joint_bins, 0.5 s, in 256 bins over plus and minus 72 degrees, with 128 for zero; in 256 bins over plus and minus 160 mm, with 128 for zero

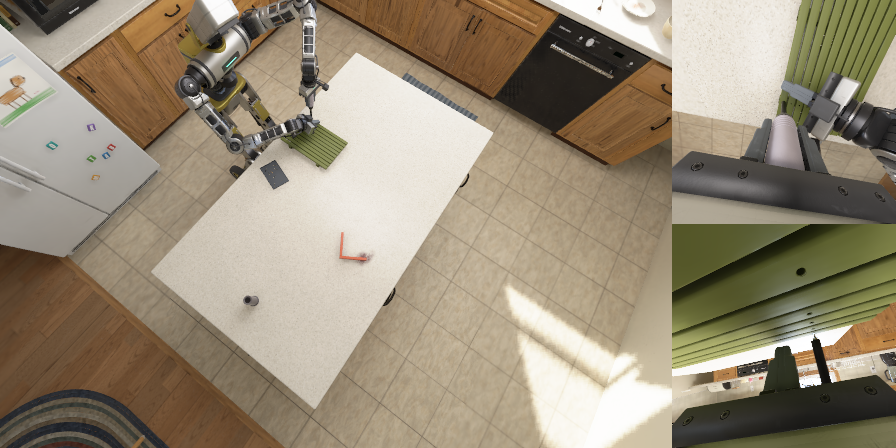R joints 43 9 -54 81 66 -51 148, 490 124 56, 19 80 -57, -97 24 0, 0. L joints 119 31 -120 98 114 -73 54, 450 130 185, 0 -1 -100, -7 -100 2, 34. Torso joints 353. Base. Camera 1066 -690 1364, -13 27 -95, 85 53 4

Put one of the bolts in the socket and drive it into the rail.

128 128 128 128 128 128 128 0 122 131 137 128 122 122 130 55 127 128 128 128
